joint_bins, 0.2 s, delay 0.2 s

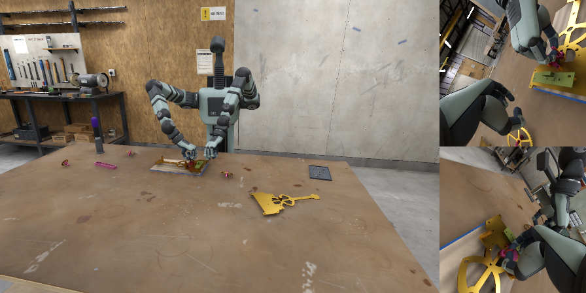R joints 120 31 32 91 4 -33 -95, 531 -133 43, 5 4 -100, 12 99 4, 0, tips 15 30 90, 16 45 92, 5 37 56, -8 35 50. L joints 132 -13 21 94 4 8 -20, 584 -21 70, 21 6 -98, -79 59 -13, 8, tips 15 -25 91, 15 -54 92, 5 -36 62, -8 -34 55. Torso joints 606. Base. Camera 1648 56 526, -94 -3 -34, -3 100 0

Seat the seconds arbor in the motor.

130 129 127 130 127 128 124 1 128 128 128 128 128 128 128 128 128 128 128 128 128 128 128 128 128 128 128 27 128 128 128 128 128 128 128 128 128 128 128 128 128 128 128 128
